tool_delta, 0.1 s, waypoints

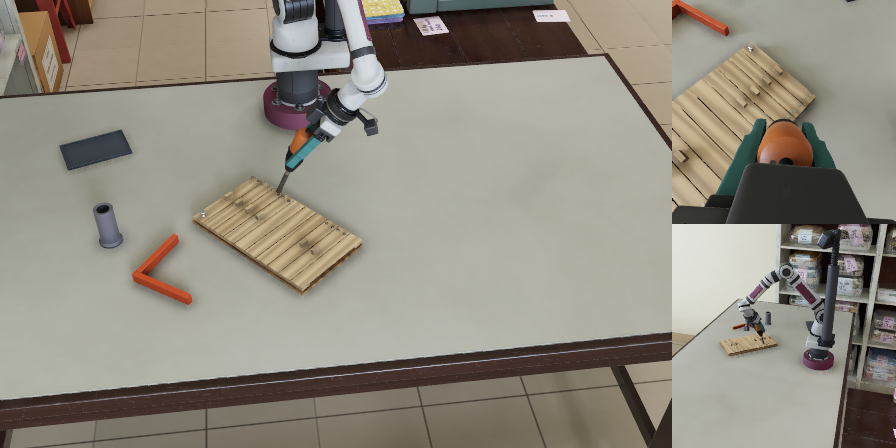R -93 994 1299, -62 78 8, 6 -6 100, 37. Camera 1130, 0 67 74, 100 1 0

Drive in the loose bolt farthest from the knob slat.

R529509509503478501490
